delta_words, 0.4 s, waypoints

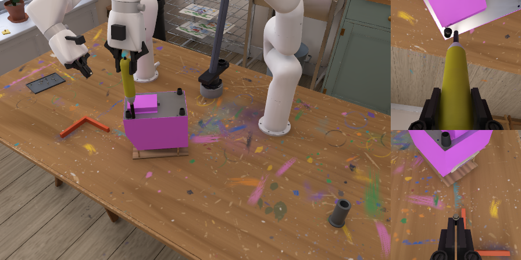R -391 690 1099, 59 71 -38, -55 1 -84, 2. L -197 542 896, -8 97 -25, 95 0 -30, 33. Camera 928, 0 66 75, 100 -1 0

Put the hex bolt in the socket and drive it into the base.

R right 0 close 2 L down 8 tipaway 0 close 33
